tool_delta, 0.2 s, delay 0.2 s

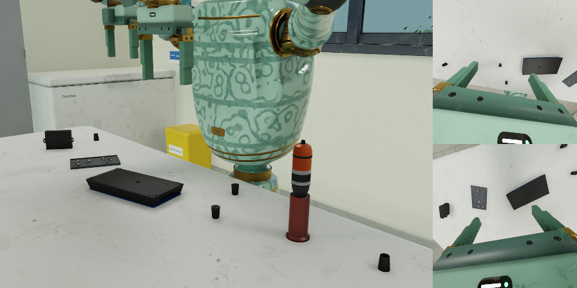R -252 50 1149, 0 100 -1, 66 0 -75, 110. L -93 74 781, 0 100 1, -66 0 75, 110. Base. Camera 395, 0 25 97, 100 0 0

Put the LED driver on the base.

R497472516500500528473 L500500500500500500500 B500500500
